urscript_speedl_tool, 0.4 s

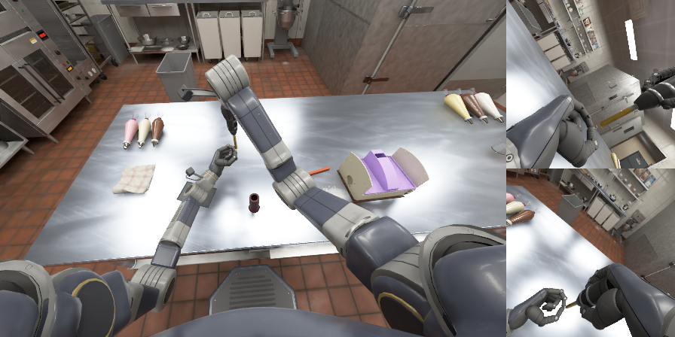R -71 369 458, 1 100 3, -8 -3 100, 27, tips 16 27 124, 23 69 125, 6 69 124, -10 43 56, -22 41 51. L -62 512 467, 93 -26 26, 27 1 -96, 0, tips 18 -38 106, 20 -51 108, 6 -44 65, -10 -42 57, -22 -41 52. Base. Camera 675, 0 80 59, 100 0 0

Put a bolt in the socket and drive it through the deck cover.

speedl(in_tool([0.000, -0.001, 0.000, 0.00, 0.00, 0.00]), a=5) # right
rq_move(221) # right
set_thumb([0.000, 0.000, 0.000]) # right
set_index([0.000, 0.000, 0.000]) # right
set_middle([0.000, 0.000, 0.000]) # right
set_ring([0.000, 0.000, 0.000]) # right
set_little([0.000, 0.000, 0.000]) # right
speedl(in_tool([0.017, 0.001, 0.005, 0.00, 0.00, 0.00]), a=5) # left
rq_move(255) # left
set_thumb([0.000, 0.000, 0.000]) # left
set_index([0.000, 0.000, 0.000]) # left
set_middle([0.000, 0.000, 0.000]) # left
set_ring([0.000, 0.000, 0.000]) # left
set_little([0.000, 0.000, 0.000]) # left
set_base([0.000, 0.000, 0.000])
